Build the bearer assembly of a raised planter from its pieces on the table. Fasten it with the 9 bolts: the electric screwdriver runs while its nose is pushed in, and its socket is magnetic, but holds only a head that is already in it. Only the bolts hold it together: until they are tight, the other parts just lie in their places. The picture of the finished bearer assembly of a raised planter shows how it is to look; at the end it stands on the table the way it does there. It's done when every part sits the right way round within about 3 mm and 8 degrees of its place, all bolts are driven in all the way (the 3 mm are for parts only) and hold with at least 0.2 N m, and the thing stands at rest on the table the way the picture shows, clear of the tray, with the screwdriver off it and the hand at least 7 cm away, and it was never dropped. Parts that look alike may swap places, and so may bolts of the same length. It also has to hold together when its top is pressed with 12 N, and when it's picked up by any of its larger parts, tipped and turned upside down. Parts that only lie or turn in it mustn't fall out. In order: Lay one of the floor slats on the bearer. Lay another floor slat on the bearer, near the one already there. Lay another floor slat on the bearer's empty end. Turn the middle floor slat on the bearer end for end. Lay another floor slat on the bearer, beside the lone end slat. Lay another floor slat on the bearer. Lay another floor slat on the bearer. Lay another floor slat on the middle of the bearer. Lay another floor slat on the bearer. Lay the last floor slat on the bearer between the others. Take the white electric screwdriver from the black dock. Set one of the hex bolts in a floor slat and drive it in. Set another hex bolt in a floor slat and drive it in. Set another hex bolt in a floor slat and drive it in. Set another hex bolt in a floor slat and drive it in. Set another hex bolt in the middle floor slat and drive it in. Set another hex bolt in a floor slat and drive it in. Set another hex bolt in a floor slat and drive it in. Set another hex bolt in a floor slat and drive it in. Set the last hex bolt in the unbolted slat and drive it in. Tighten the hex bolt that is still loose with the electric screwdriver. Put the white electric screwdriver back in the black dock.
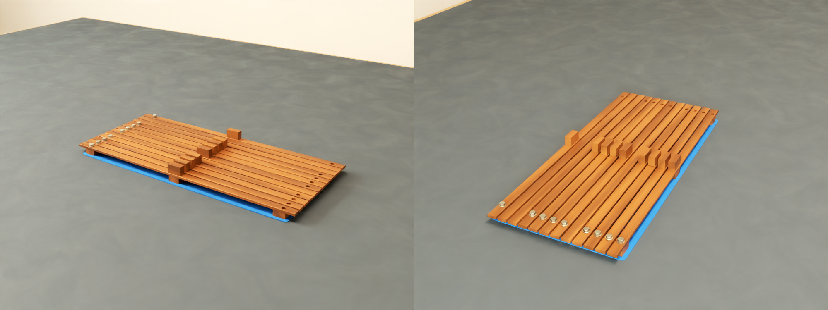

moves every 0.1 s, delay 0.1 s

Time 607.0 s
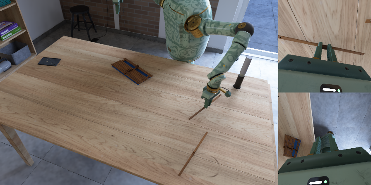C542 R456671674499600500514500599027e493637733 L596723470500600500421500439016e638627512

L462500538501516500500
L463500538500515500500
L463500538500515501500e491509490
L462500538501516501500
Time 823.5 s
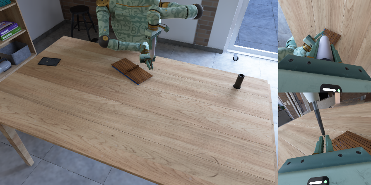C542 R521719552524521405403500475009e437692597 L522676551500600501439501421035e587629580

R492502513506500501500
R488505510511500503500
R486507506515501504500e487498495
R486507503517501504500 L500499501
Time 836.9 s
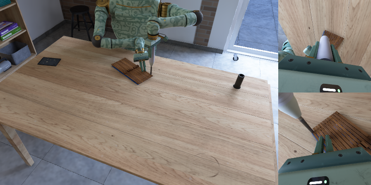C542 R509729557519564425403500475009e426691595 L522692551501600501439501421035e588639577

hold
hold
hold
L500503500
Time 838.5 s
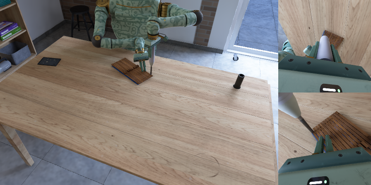C542 R509729557519564425403500475009e426691595 L522691551501600501439501421035e588639577

hold
hold
hold
hold
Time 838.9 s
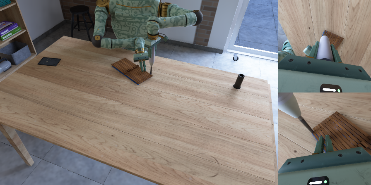C542 R509729557519564425403500475009e426691595 L522691551501600501439501421035e588639577

hold
hold
hold
hold
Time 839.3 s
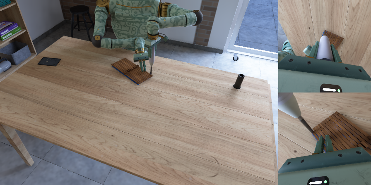C542 R509729557519564425403500475009e426691595 L522691551501600501439501421035e588639577

hold
hold
hold
hold
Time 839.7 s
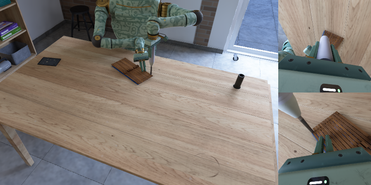C542 R509729557519564425403500475009e426691595 L522691551501600501439501421035e588639577

hold
hold
hold
hold
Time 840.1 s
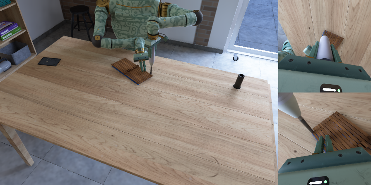C542 R509729557519564425403500475009e426691595 L522691551501600501439501421035e588639577

hold
L500500501
L500498501
L500498500
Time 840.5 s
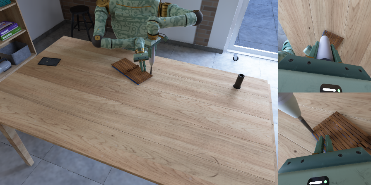C542 R509729557519564425403500475009e426691595 L522691551501600501439501421035e588638577

hold
hold
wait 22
L499500500
hold
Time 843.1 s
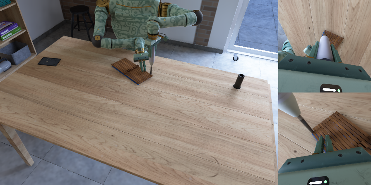C542 R509729557519564425403500475009e426691595 L522691551501600501439501421035e588638577

L500501501
L500501501
hold
L500501500
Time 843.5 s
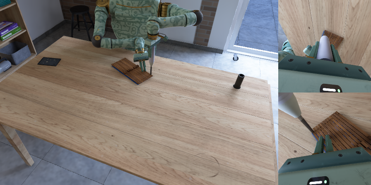C542 R509729557519564425403500475009e426691595 L521691551500600501439501421035e588639577

hold
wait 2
L500502501
hold
hold
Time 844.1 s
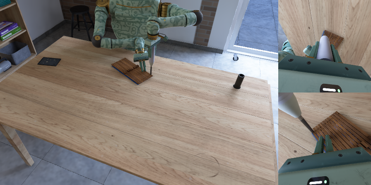C542 R509729557519564425403500475009e426691595 L521691551501600501439501421035e588639577

L501501500
hold
L500502500
hold
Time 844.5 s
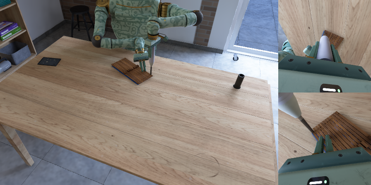C542 R509729557519564425403500475009e426691595 L522691551500600501439501421035e588639577

hold
hold
hold
hold
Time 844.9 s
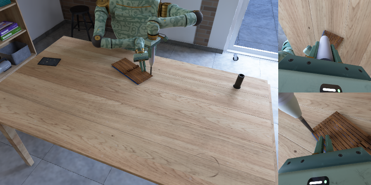C542 R509729557519564425403500475009e426691595 L521692551500600501439501421035e588639577

L500502500
hold
hold
L500502501
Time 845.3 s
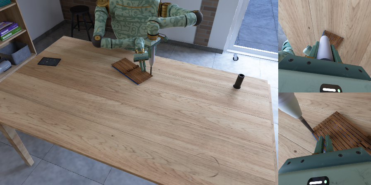C542 R509729557519564425403500475009e426691595 L521692551500600501439501421035e588639577

hold
hold
L501502500
hold
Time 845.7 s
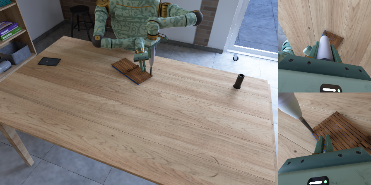C542 R509729557519564425403500475009e426691595 L521692551500600501439501421035e588639577

L500502500
hold
hold
hold
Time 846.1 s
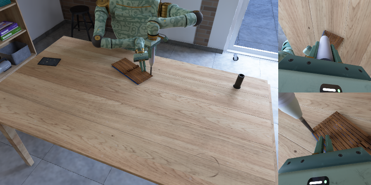C542 R509729557519564425403500475009e426691595 L521692551500600501439501421035e588639577

hold
L500502501
hold
hold
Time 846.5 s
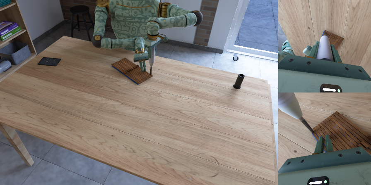C542 R509729557519564425403500475009e426691595 L521692551500600501439501421035e588639577

L500502500
hold
hold
hold
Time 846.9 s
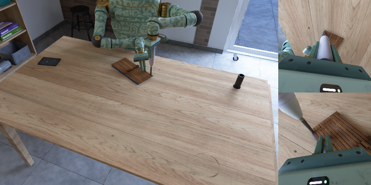C542 R509729557519564425403500475009e426691595 L521692551500600501439501421035e588639577

hold
L500502500
hold
L500502500
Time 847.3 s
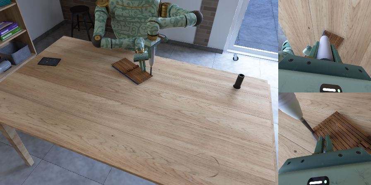C542 R509729557519564425403500475009e426691595 L521693551500600501439501421035e588639577

hold
L500502501
hold
hold
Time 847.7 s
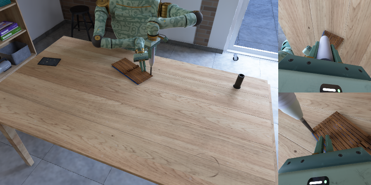C542 R509729557519564425403500475009e426691595 L521693551501600501440501420036e588639577

hold
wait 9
R500500500
R500502500 L500500500
R500503500 L500499500
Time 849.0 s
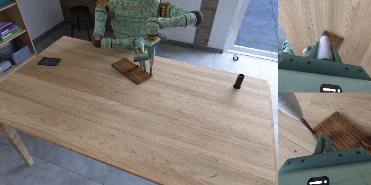C542 R509730557519564425403500475009e426691595 L521693551501600501439501421036e588639577

L500498500
R500501501 L500497500
L500495500
L500492501
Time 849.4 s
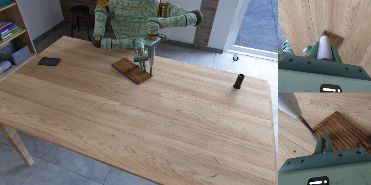C542 R509730557519564425403500475009e426691595 L522692551500600501439501421036e588639577

R500499500 L500488501
R500494501 L500486501
R500485500 L500482502
R494481502502502500500 L499481503500496500500
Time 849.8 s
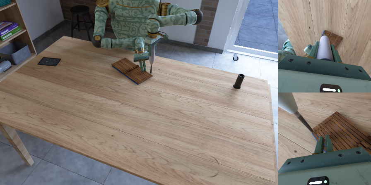C542 R509726557519564425403500475009e426690595 L522686551500600501439501420036e588636578

R484482505505506500500 L499482502500490500500
R473489506508510499500 L499486500500485500500
R466496507510513499500 L499489499500482500500
R462500509511515499500 L499492500500481500500
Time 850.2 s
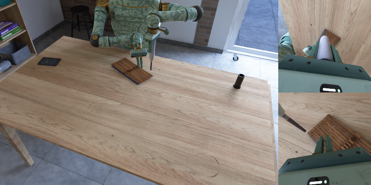C542 R499723559511571431401503488009e421690596 L521681551500600501456501410036e587631579

R461501510512516499500 L499493500500482500500
R462502511512516499500 L499493500500482500500
R462502511512516500500 L499492500500482500500
R462502510512516499500 L499492500499482500500
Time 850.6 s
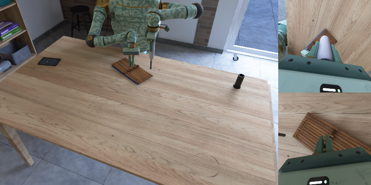C542 R482723563497582443401504511009e412692598 L521679551500600501482501402036e586627580

R462501510511516499500 L498492500499482500500
R462501510510517499500 L498492500500481500500
R463501510509517498500 L499492500500481500500
R464501509509518497500 L500493500500482500500
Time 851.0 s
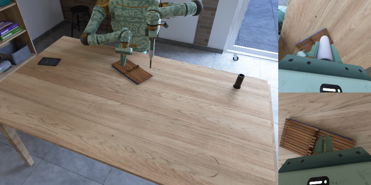C542 R465724567488590459407504537009e402687599 L520676551500600501513501401036e585623581

R465502509508518497500 L499492500500482500500
R466501509507518497500 L499492500500482500500
R467501509507518497500 L499492500500482500500
R469500509506518496500 L499493500500482500500
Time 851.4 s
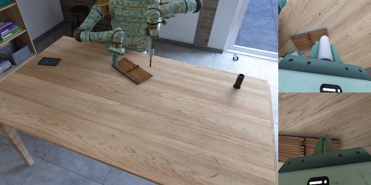C542 R450725570483595473420503560009e391682603 L520673550499600501539501408036e584619583

R469500509505518496500 L499492500500482500500
R469500509504518496500e477495516 L499492500500481499500
R470500508504518496500 L499492500500481500500
R471500508504519496500 L499493500500483500500
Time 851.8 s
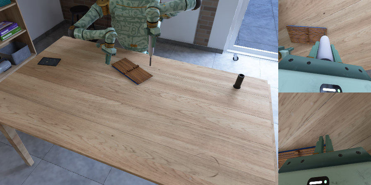C542 R439725573484597482437504577009e380679610 L519671550500600501561501420036e583615584

R472500507503519497500 L500493499499485500500
R472500507503518497500 L500495500499489500500
R472500507502518497500 L500496501500495500500
R472500508502518497500 L500498501
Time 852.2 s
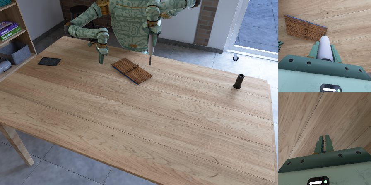C542 R427725576485598490460503592009e372676617 L519670550500600501573501431036e582613585

R472500508502519497500
R473500507501519497500
R474500507501518497500
R474499507501518498500
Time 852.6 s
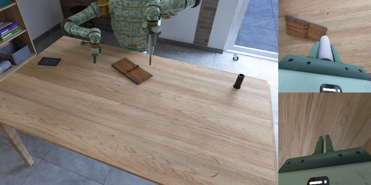C542 R415725579488599496487502599009e365673626 L519670550500600501572501431036e582613585

R474499506501519498500
R475500506500519498500
R475500506500519498500
R475499506500518498500
